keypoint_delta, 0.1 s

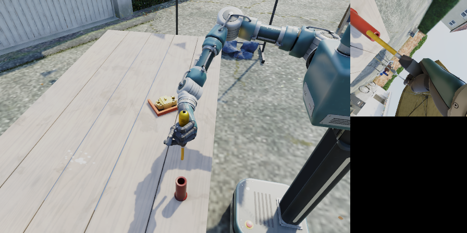R -25 514 430, -74 7 -67, 68 12 -73, 0, tips 10 51 119, 20 37 118, 6 40 72, -10 40 71, -22 38 68. Base. Camera 1538, 0 69 73, 100 1 0

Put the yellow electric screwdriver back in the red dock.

R499499492503500497510501492t509521489i502490492m500500496r500500496l501501491 B500500500
